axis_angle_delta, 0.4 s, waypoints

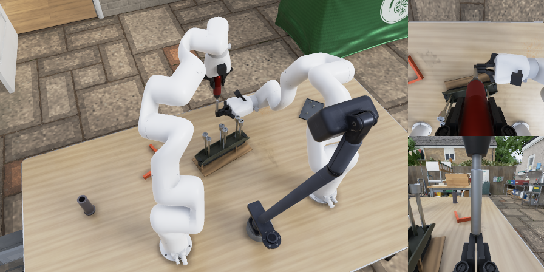R 531 -50 131, 0 100 0, 100 0 0, 2. L 530 -31 334, 0 0 -100, 0 -100 0, 34. Camera -383 346 1256, 57 -19 -80, -35 -94 -2

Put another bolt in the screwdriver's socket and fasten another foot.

right position: 0.0 0.0 0.0; rotation: 0.66 0.08 -0.74 0.1; gripper: 0.0
left position: 0.2 0.0 -0.7; rotation: -0.05 1.00 -0.04 0.4; gripper: 0.0
